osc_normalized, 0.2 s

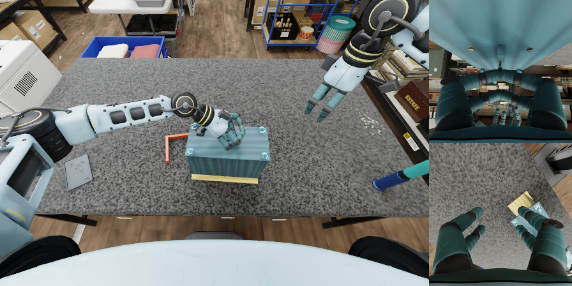R 452 -290 1099, 0 0 -100, -71 71 0, 56, tips 18 -36 131, 19 36 131, -19 36 131, -19 -36 131. L 435 -90 978, -6 -79 -60, 100 -7 -1, 0, tips 19 5 109, 19 -7 109, -19 -6 109, -19 6 109. Base. Head 0 58. Camera 123 0 1440, 53 0 -85, 0 -100 0

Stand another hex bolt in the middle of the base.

[0.000, 0.000, 0.000, 0.000, 0.000, 0.000, -0.01, 0.000, 0.000, 0.000, 0.000, 0.000, 0.000, 0.000, 0.000, 0.000, 0.000, 0.000, 0.000, -0.004, 0.023, 0.009, 0.035, 0.005, 0.002, 1.00, 0.000, 0.000, 0.000, 0.000, 0.000, 0.000, 0.000, 0.000, 0.000, 0.000, 0.000, 0.000, 0.000, 0.000, 0.000, 0.000, 0.000]
